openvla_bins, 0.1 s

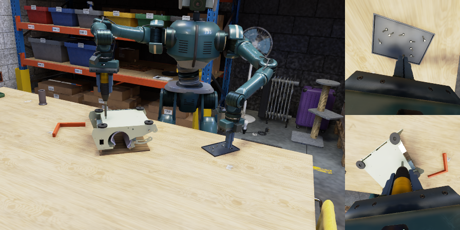R -280 -107 1185, -5 94 34, -100 -5 -1, 35. L 248 131 1259, -6 93 35, 82 -16 55, 2. Base. Camera 579, 6 -94 -35

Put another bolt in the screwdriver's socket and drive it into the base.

128 127 128 128 128 128 0 128 128 128 128 128 128 1 128 128 128
